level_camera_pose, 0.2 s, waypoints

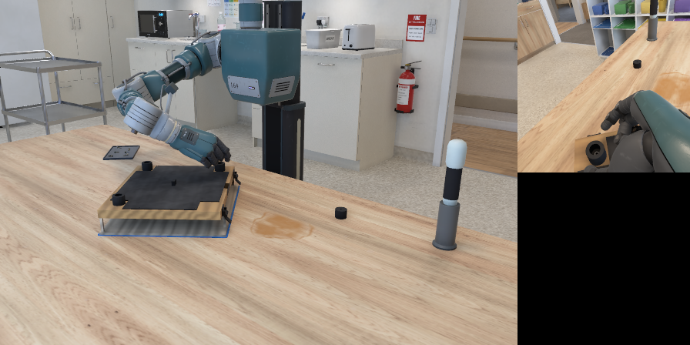R -112 371 1215, 33 70 63, 88 0 -47, 32, tips 15 13 124, 15 77 125, 6 43 74, -10 40 64, -21 39 58. Base. Camera 472, 0 32 95, 100 1 0
R472593554533570563588500453032t500500500i500500500m500500500r500500500l500500500 B500500500

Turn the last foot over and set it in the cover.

R472590553533570563588500453029t501503500r500500501l500500501
